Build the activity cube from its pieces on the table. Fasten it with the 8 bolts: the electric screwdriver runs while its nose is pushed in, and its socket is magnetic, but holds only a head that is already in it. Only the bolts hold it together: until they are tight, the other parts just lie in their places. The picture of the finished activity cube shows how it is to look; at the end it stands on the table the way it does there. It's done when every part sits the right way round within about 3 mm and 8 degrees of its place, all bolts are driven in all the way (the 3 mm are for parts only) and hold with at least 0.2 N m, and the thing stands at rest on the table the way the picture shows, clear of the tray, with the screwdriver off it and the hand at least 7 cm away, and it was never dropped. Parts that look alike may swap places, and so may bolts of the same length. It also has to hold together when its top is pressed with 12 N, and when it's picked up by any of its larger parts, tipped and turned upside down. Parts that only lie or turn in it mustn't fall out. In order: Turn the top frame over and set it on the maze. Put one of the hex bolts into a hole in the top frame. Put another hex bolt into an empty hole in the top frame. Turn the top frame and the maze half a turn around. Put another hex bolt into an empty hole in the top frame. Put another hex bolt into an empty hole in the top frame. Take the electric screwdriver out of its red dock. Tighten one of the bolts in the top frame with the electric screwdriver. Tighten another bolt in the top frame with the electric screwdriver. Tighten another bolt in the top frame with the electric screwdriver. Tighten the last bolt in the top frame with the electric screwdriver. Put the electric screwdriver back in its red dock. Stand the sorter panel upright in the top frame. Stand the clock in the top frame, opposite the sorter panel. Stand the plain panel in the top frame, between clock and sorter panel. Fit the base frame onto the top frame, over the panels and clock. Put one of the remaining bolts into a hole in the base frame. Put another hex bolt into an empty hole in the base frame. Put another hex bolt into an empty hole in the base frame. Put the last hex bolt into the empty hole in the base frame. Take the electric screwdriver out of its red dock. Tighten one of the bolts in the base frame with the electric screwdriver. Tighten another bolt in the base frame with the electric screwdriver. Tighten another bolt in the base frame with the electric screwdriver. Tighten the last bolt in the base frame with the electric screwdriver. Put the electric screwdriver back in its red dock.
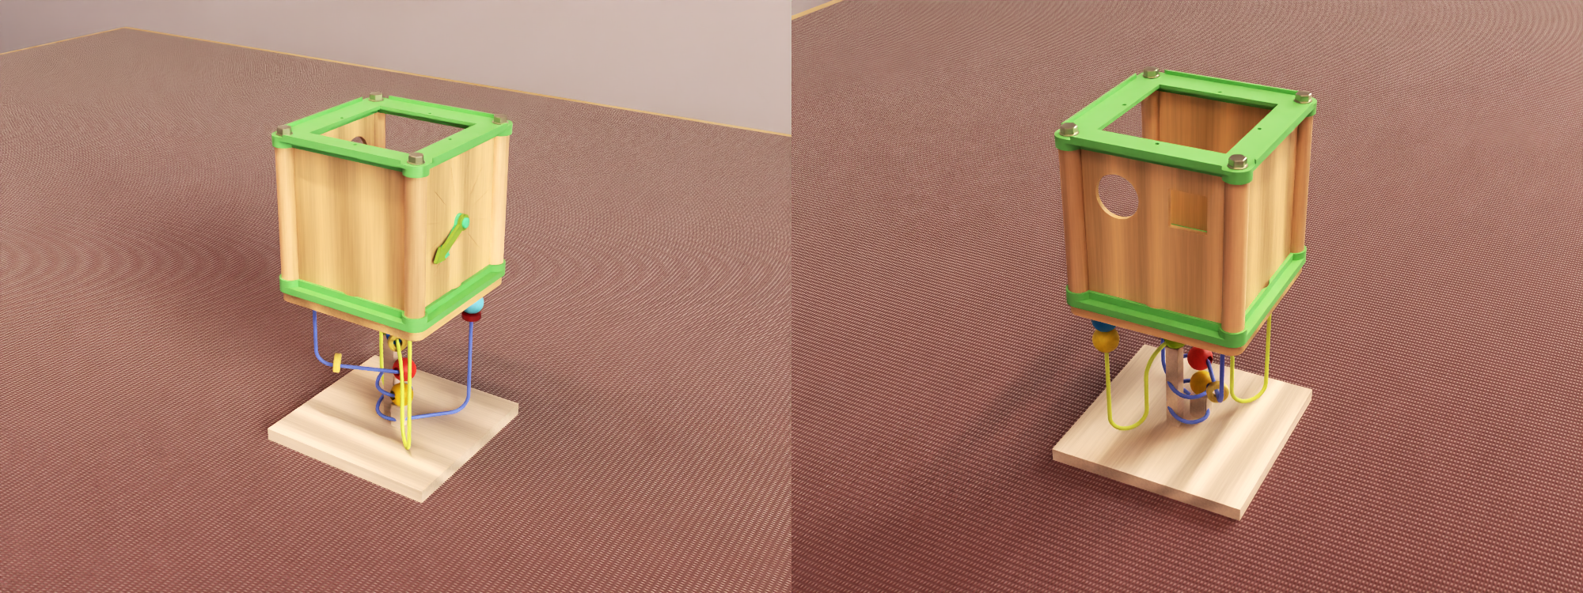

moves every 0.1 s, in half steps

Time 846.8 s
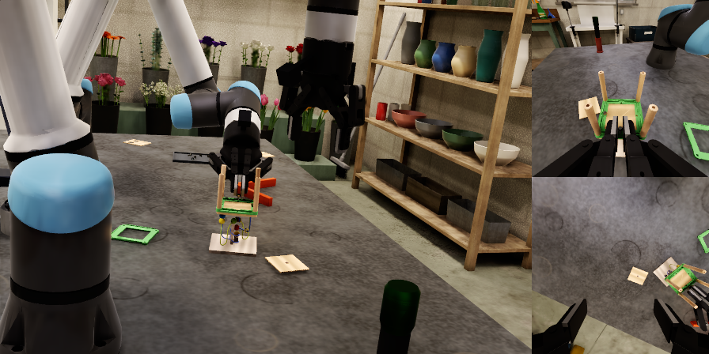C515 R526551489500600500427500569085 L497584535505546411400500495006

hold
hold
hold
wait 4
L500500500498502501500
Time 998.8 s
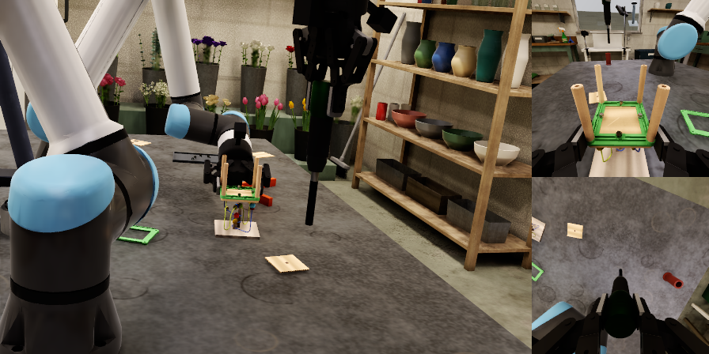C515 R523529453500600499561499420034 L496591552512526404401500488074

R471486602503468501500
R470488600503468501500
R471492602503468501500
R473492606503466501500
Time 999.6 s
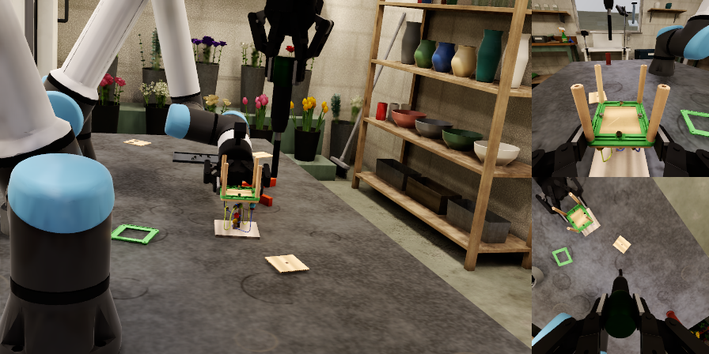C515 R510526497500600499591499458034 L496591552512526404401500488074

R469498603503468501500
R469496603503466501500
R472498599503468501500
R473500601503470501500
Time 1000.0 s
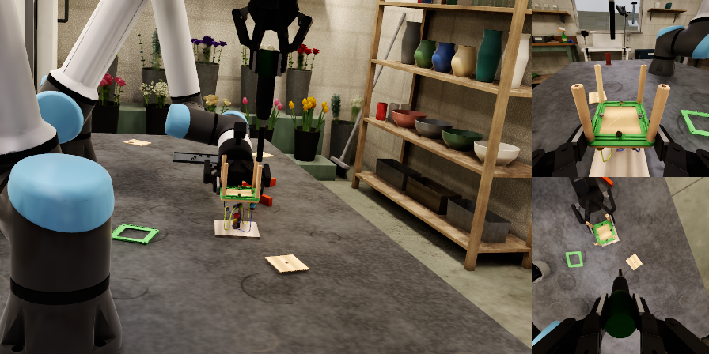C515 R504525519500600499598500481034 L496591552512526404401500488074

R473504601501470502500
R473512594501472502500
R480522577503476501500
R487532555503484501500
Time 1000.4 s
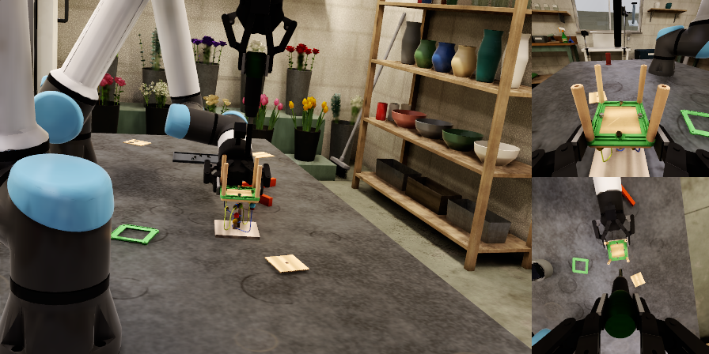C515 R499529537500600499600500501034 L496591552512526404401500488074

R494544531503492501500
R498552513
R501552502
R502546499
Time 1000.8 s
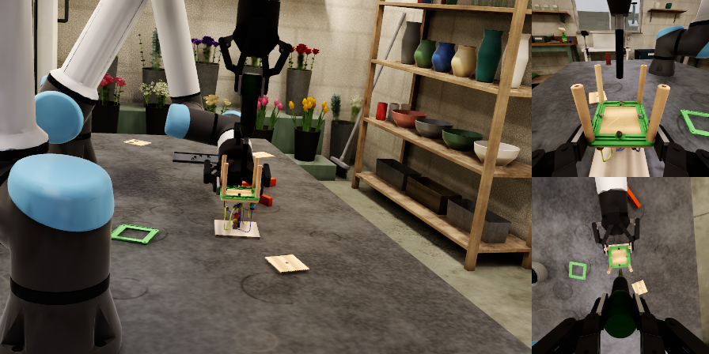C515 R498540540499600500600501503034 L496591552512526404401500488074

R502532499
R502518499
hold
R500500500500498500500
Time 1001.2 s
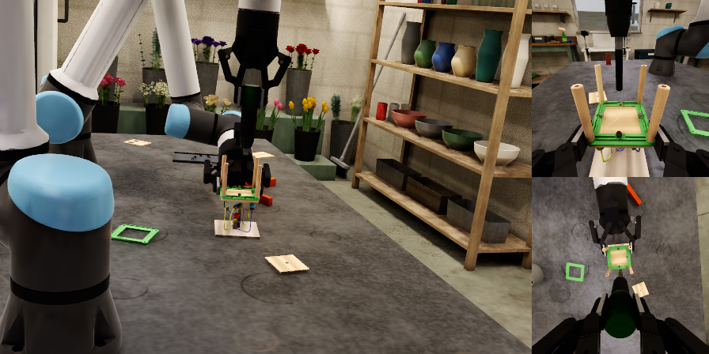C515 R498544540500600500600500503034 L496591552512526404401500488074

hold
R500498500500500500500
hold
hold
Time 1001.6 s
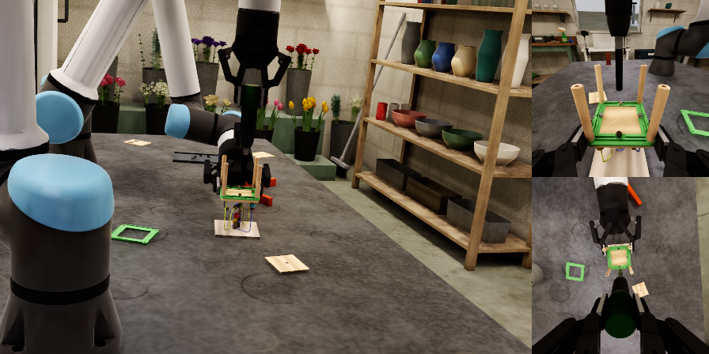C515 R498544540500600500600500503034 L496591552512526404401500488074

hold
hold
hold
hold
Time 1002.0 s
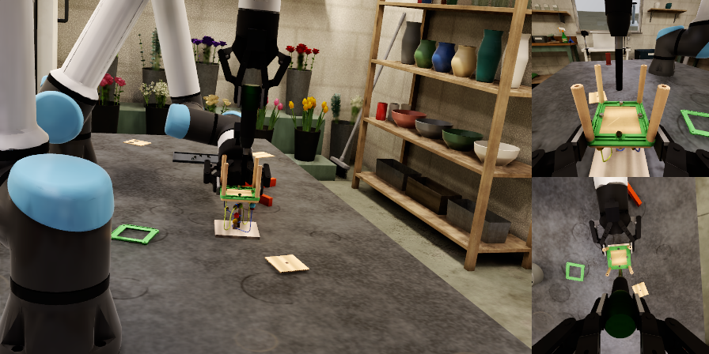C515 R498544540500600500600500503034 L496591552512526404401500488074

hold
hold
hold
hold
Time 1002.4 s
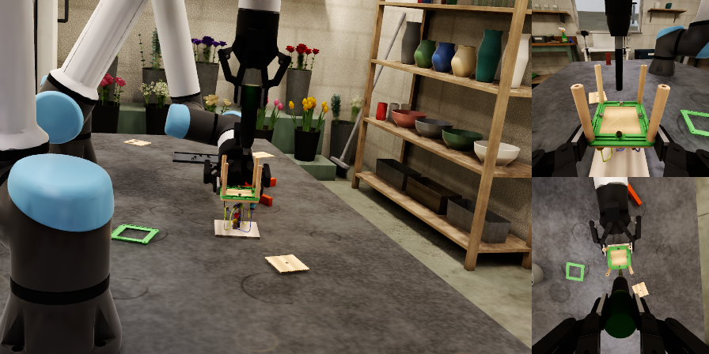C515 R498544540500600500600500503034 L496591552512526404401500488074

hold
hold
hold
hold
hold
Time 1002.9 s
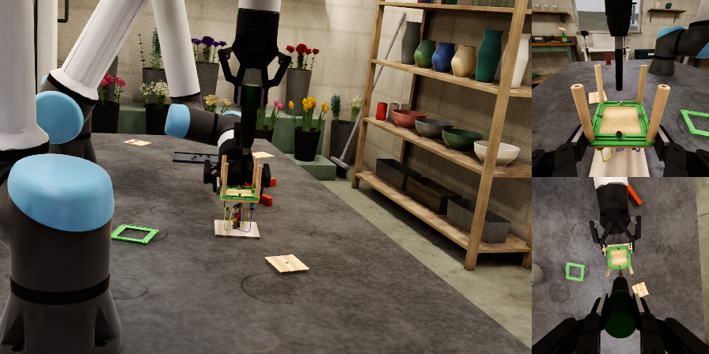C515 R498544540500600500600500503034 L496591552512526404401500488074

hold
hold
hold
hold
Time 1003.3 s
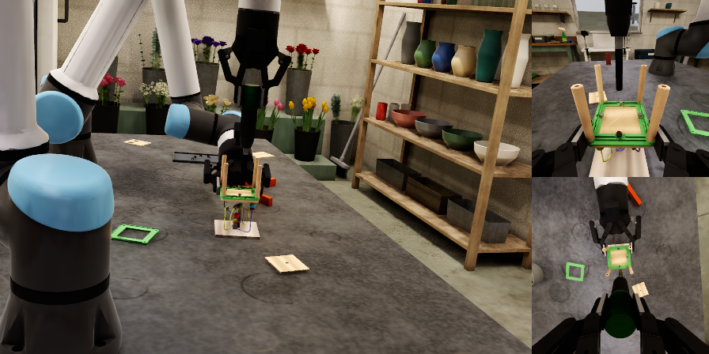C515 R498544540500600500600500503034 L496591552512526404401500488074

hold
hold
hold
hold
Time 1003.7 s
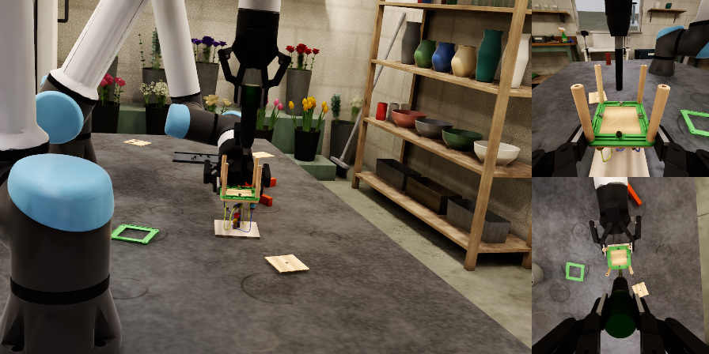C515 R498544540500600500600500503034 L496591552512526404401500488074

hold
hold
hold
hold
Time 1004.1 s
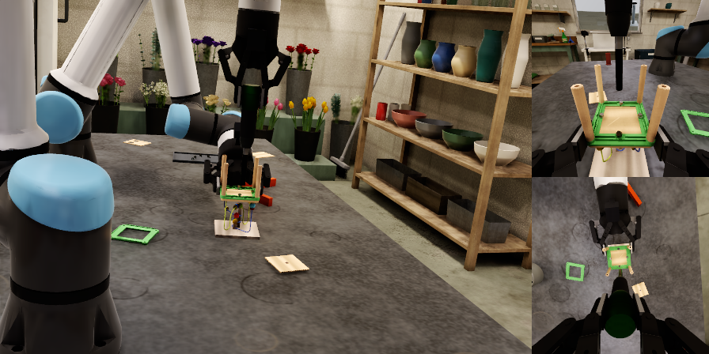C515 R498544540500600500600500503034 L496591552512526404401500488074

hold
hold
hold
hold
hold
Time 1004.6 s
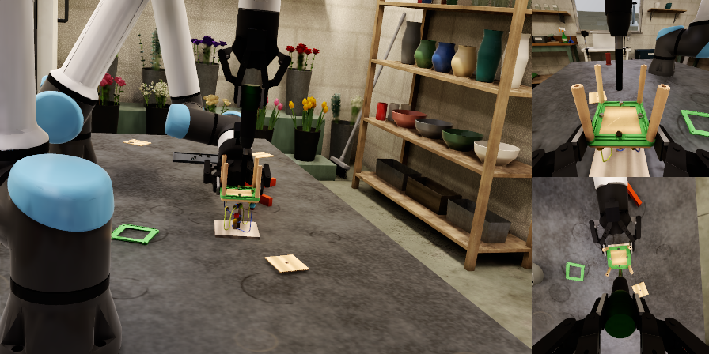C515 R498544540500600500600500503034 L496591552512526404401500488074

hold
hold
hold
hold
hold
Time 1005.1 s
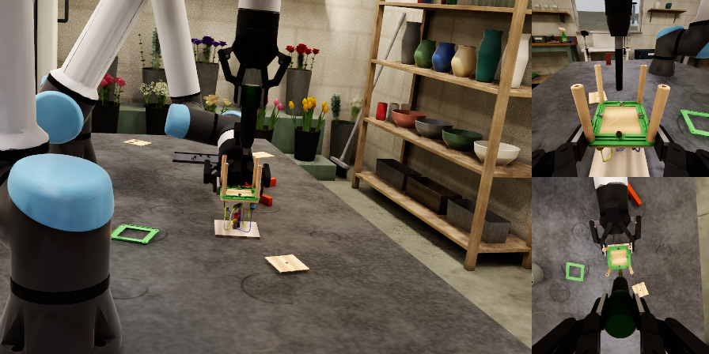C515 R498544540500600500600500503034 L496591552512526404401500488074

hold
hold
hold
hold
hold
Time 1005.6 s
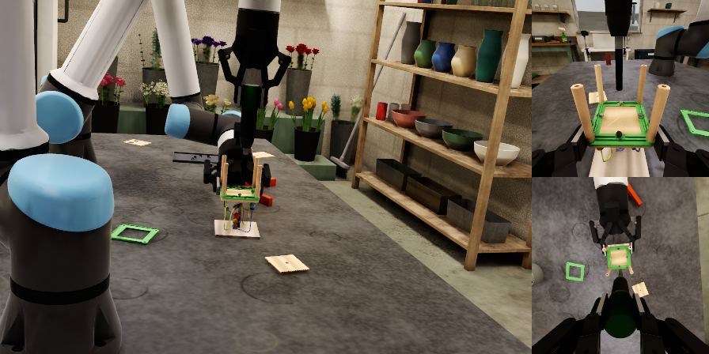C515 R498544540500600500600500503034 L496591552512526404401500488074

hold
hold
hold
hold
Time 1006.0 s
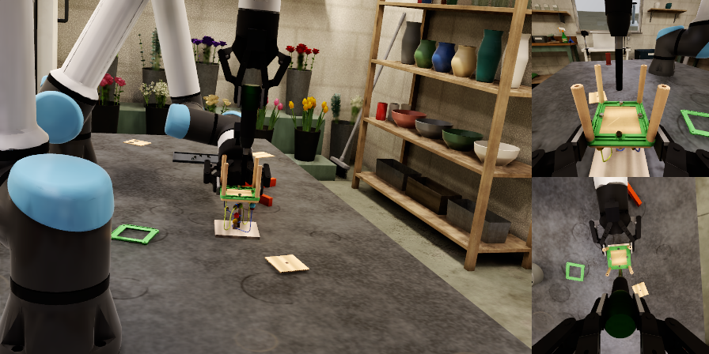C515 R498544540500600500600500503034 L496591552512526404401500488074

hold
hold
hold
hold
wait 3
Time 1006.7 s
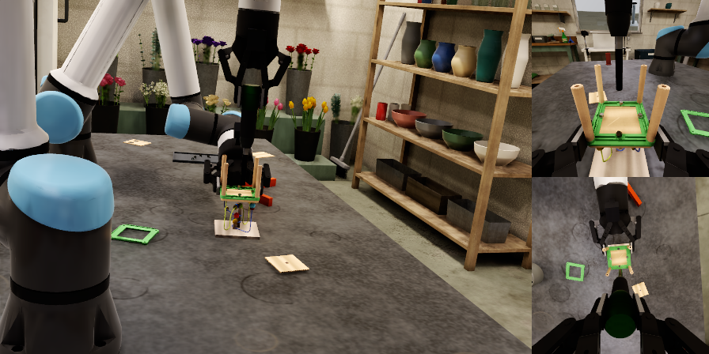C515 R498544540500600500600500503034 L496591552512526404401500488074

hold
hold
hold
hold
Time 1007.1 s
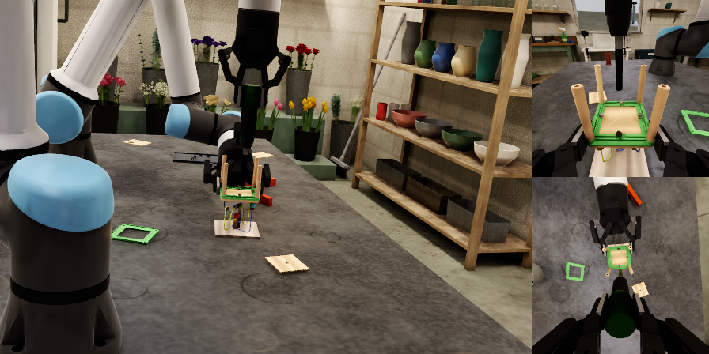C515 R498544540500600500600500503034 L496591552512526404401500488074

hold
hold
hold
hold
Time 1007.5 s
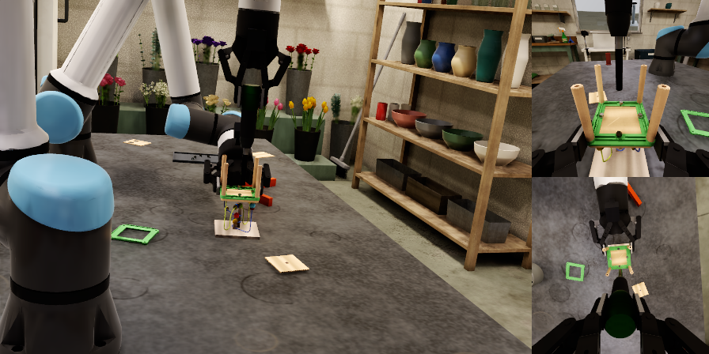C515 R498544540500600500600500503034 L496591552512526404401500488074

hold
hold
hold
hold
hold
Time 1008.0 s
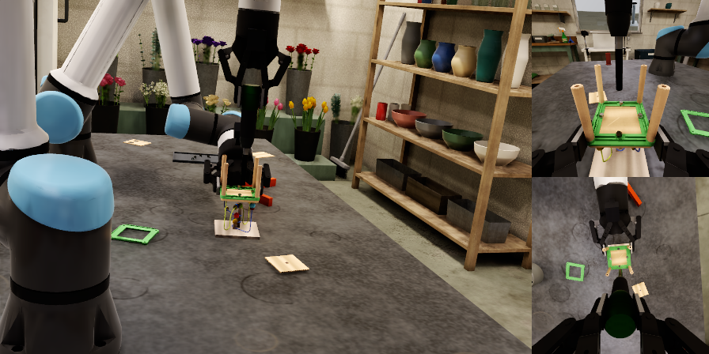C515 R498544540500600500600500503034 L496591552512526404401500488074

hold
hold
hold
hold
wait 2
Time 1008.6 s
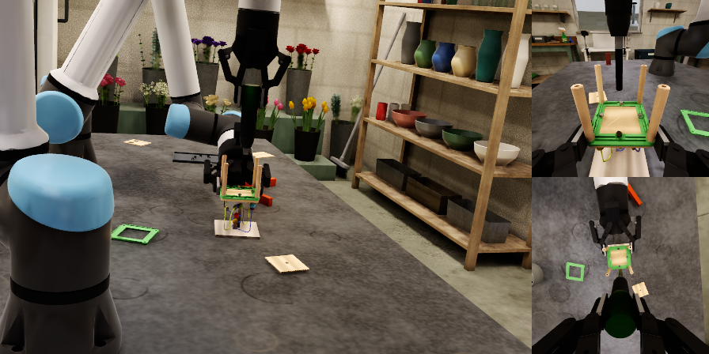C515 R498544540500600500600500503034 L496591552512526404401500488074

hold
hold
hold
hold
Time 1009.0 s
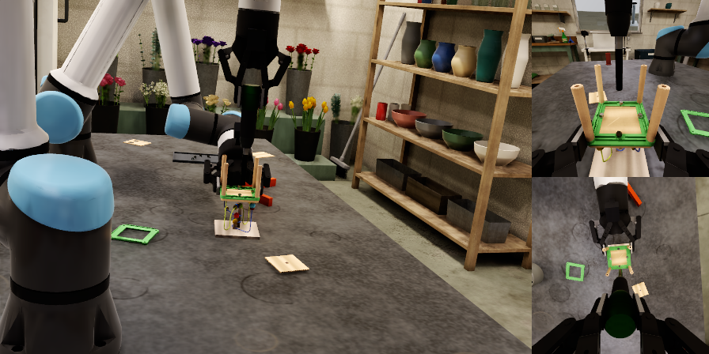C515 R498544540500600500600500503034 L496591552512526404401500488074

hold
hold
hold
hold
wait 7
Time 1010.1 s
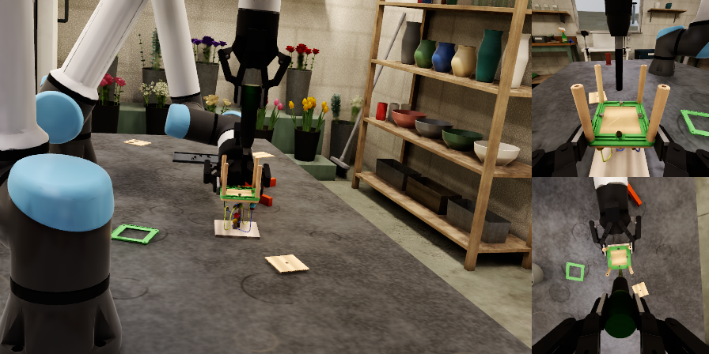C515 R498544540500600500600500503034 L496591552512526404401500488074

hold
hold
hold
hold
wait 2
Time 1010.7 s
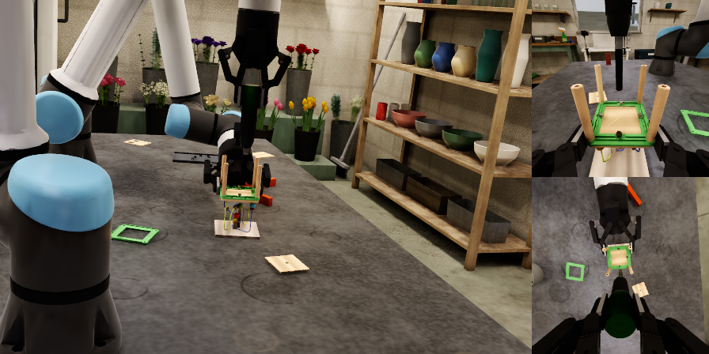C515 R498544540500600500600500503034 L496591552512526404401500488074

hold
hold
hold
hold
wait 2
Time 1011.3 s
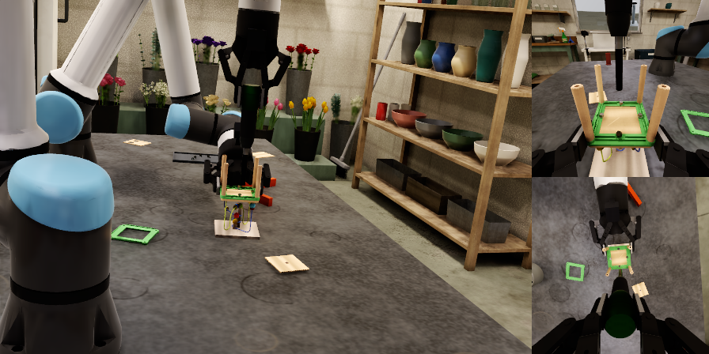C515 R498544540500600500600500503034 L496591552512526404401500488074

hold
hold
hold
hold
hold
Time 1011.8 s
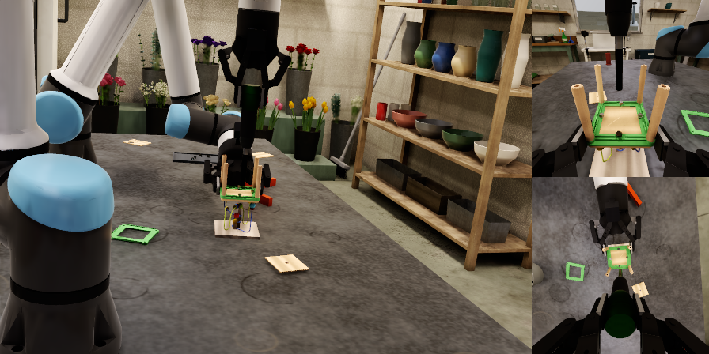C515 R498544540500600500600500503034 L496591552512526404401500488074

hold
hold
hold
hold
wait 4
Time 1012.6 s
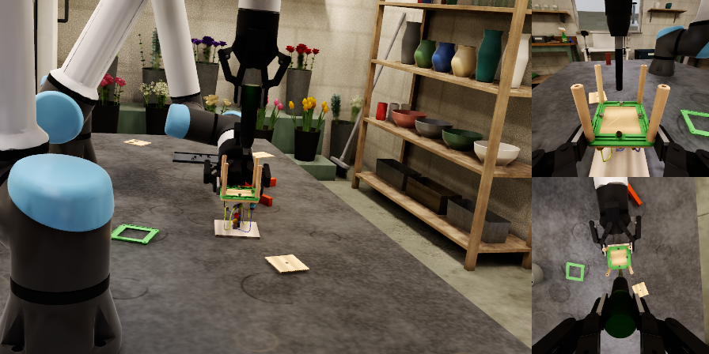C515 R498544540500600500600500503034 L496591552512526404401500488074

hold
hold
hold
hold
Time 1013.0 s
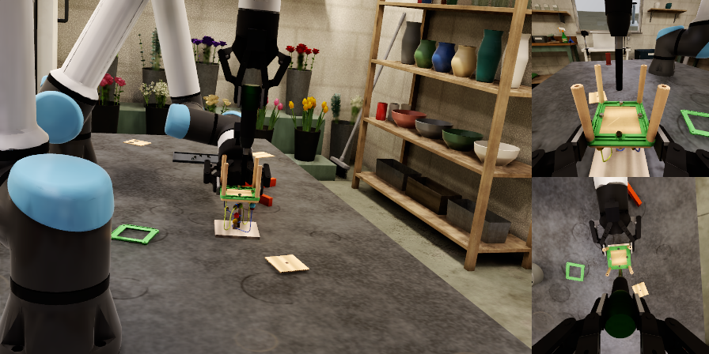C515 R498544540500600500600500503034 L496591552512526404401500488074

hold
hold
hold
hold
hold
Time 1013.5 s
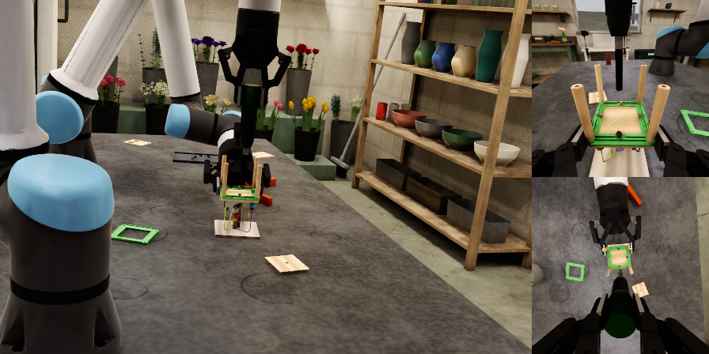C515 R498544540500600500600500503034 L496591552512526404401500488074

hold
hold
hold
hold
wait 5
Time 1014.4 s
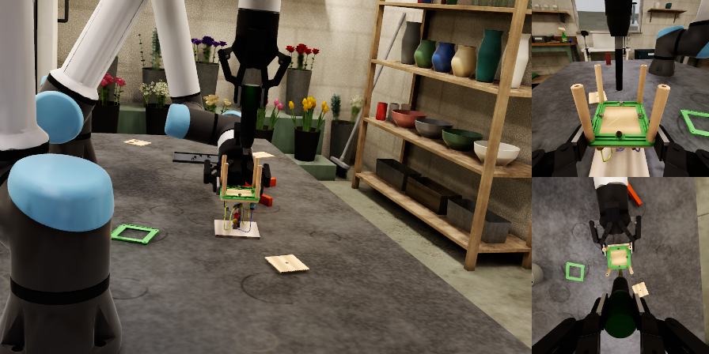C515 R498544540500600500600500503034 L496591552512526404401500488074

hold
hold
hold
hold
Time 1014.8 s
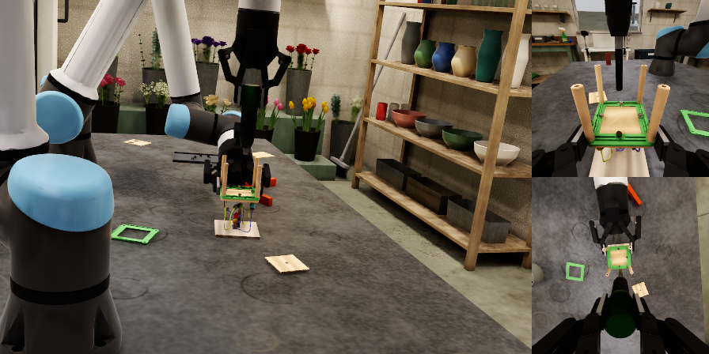C515 R498544540500600500600500503034 L496591552512526404401500488074

hold
hold
hold
hold
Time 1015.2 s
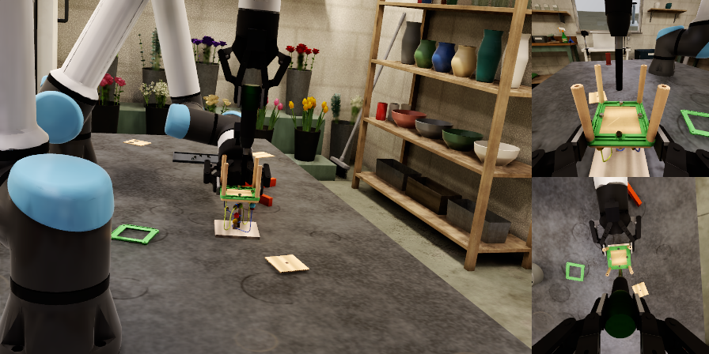C515 R498544540500600500600500503034 L496591552512526404401500488074

hold
hold
hold
hold
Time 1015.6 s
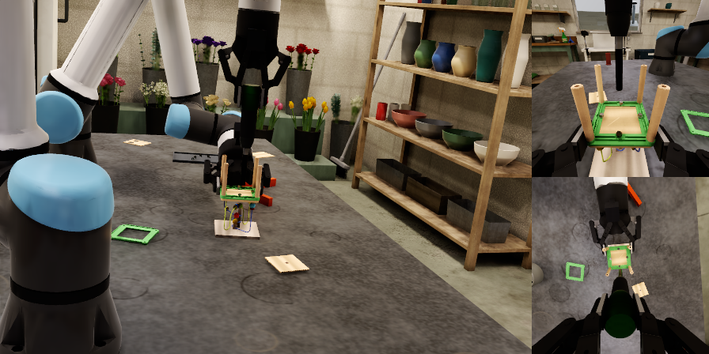C515 R498544540500600500600500503034 L496591552512526404401500488074

hold
hold
hold
hold
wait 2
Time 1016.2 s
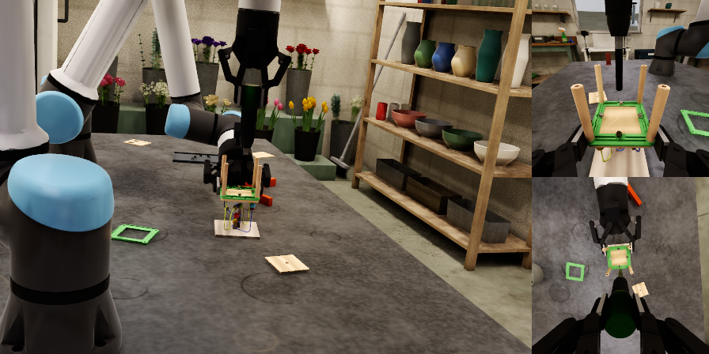C515 R498544540500600500600500503034 L496591552512526404401500488074

R497504504
R495512507
R493518508
R495520507
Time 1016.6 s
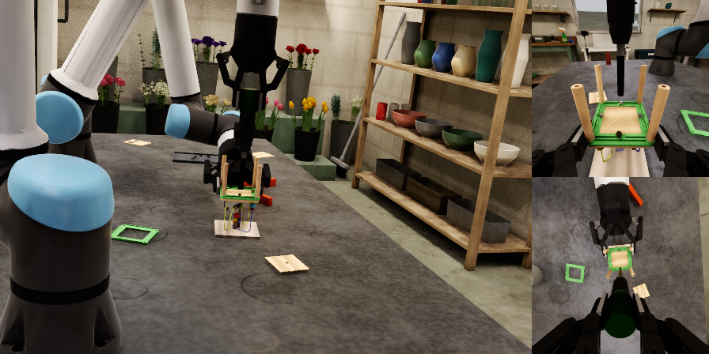C515 R497546541500600500600500503034 L496591552512526404401500488074

R496516505
R499510503
R501504502
R501506502500500500500
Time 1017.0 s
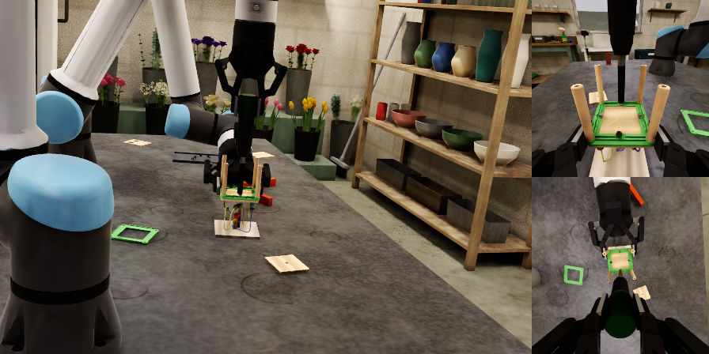C515 R497548542500600500600500503034 L496591552512526404401500488074

R500506500
R500508500
hold
hold
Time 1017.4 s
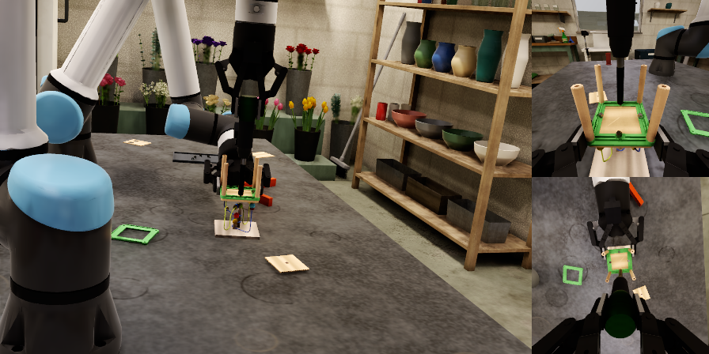C515 R497549542500600499600500503034 L496591552512526404401500488074

hold
hold
hold
hold
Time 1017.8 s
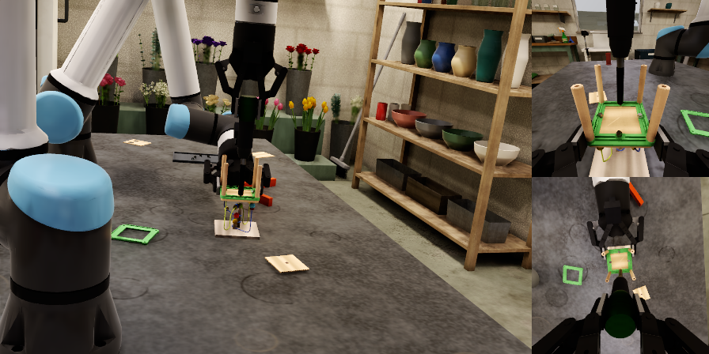C515 R497549542500600499600500503034 L496591552512526404401500488074

hold
hold
hold
R499506498
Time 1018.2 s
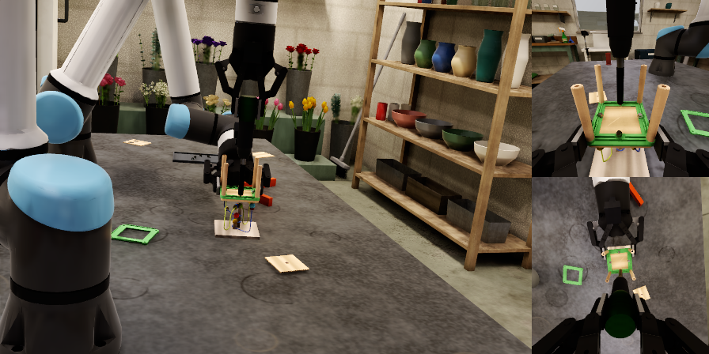C515 R497549542500600500600500503034 L496591552512526404401500488074

R499508498500502500500
hold
R500506500500502500500
hold
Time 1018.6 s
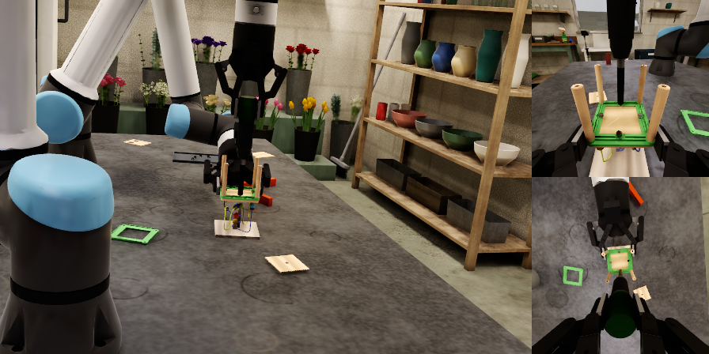C515 R497549542500600500600500502034 L496591552512526404401500488074

R500506500500502500500
R500508500
R500508500500502500500
hold
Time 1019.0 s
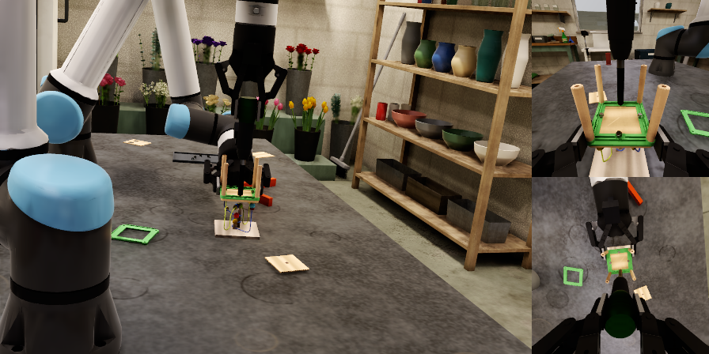C515 R497550542500600499600500501034 L496591552512526404401500488074

R499506498500502500500
hold
R499508498500502500500
R500508500500502500500
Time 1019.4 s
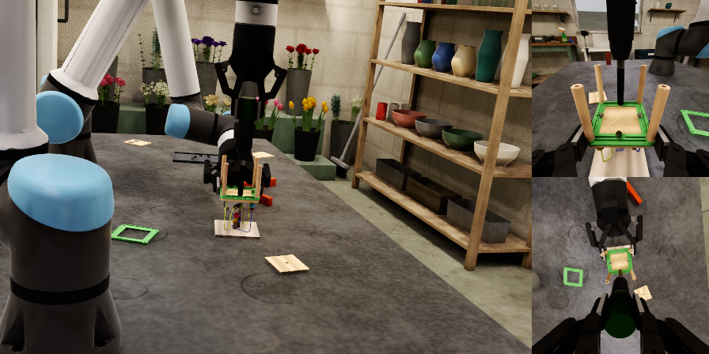C515 R497550542500600500600500499034 L496591552512526404401500488074

R500508500500502500500
R498506501500502500500
R497506499500502500500
R499508498500502500500
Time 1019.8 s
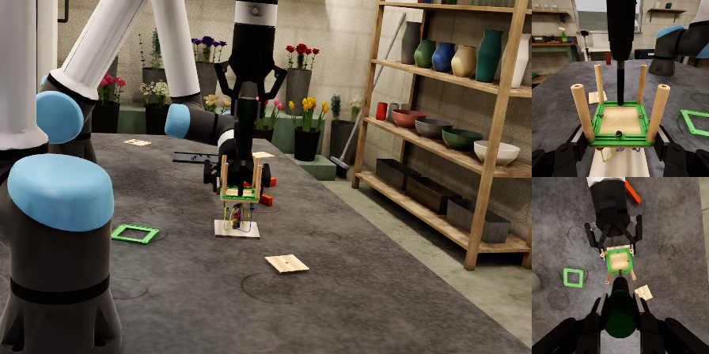C515 R497550542500600499600500498034 L496591552512526404401500488074

hold
R500508500500502500500
R500506500500504500500
hold
